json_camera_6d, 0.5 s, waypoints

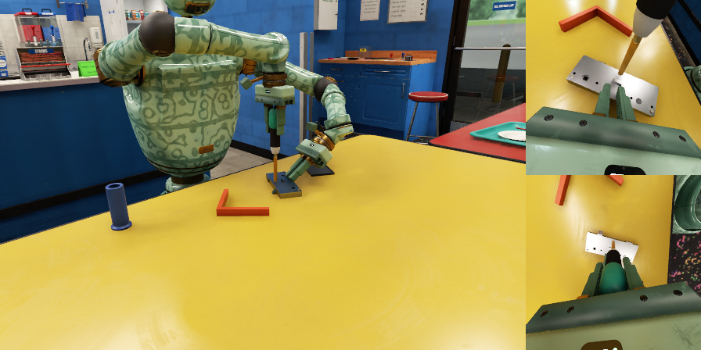R 34 -128 1021, 3 94 34, -65 -24 72, 34. L 85 3 1081, -69 71 -10, -43 -30 85, 12. Base. Camera 411, -3 -94 -35
{"right": {"position": [0.034, -0.128, 1.021], "rotation": [-0.758, 0.244, -0.605, -0.651, -0.243, 0.719], "gripper": 0.034}, "left": {"position": [0.085, 0.003, 1.081], "rotation": [-0.576, -0.633, -0.518, -0.434, -0.299, 0.849], "gripper": 0.012}, "base": [0.000, 0.000, 0.000]}

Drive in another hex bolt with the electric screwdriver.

{"right": {"position": [0.034, -0.123, 1.022], "rotation": [-0.759, 0.243, -0.605, -0.651, -0.245, 0.718], "gripper": 0.025}, "left": {"position": [0.085, 0.005, 1.082], "rotation": [-0.578, -0.630, -0.519, -0.434, -0.301, 0.849], "gripper": 0.012}, "base": [0.000, 0.000, 0.000]}
